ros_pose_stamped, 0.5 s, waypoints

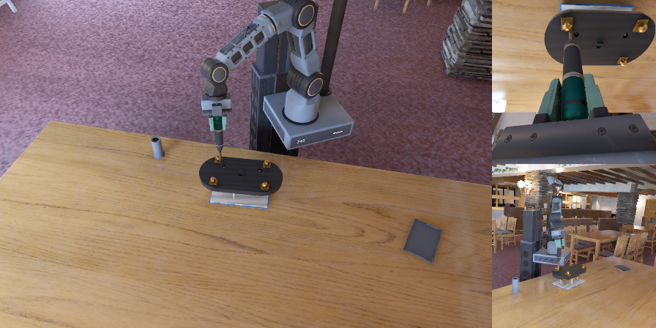R 215 -403 292, 20 -4 -98, 23 97 1, 30. Base. Camera 1112 -624 1088, -64 23 -73, 33 94 1
pose: {position: {x: 0.2151, y: -0.4031, z: 0.2924}, orientation: {x: 0.115, y: 0.988, z: -0.008, w: 0.104}}
gripper: {position: 0.0301}
base: {forward: 0.0000, left: 0.0000, turn_left: 0.000}

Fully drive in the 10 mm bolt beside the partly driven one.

pose: {position: {x: 0.2152, y: -0.4031, z: 0.2874}, orientation: {x: 0.115, y: 0.988, z: -0.009, w: 0.102}}
gripper: {position: 0.0000}
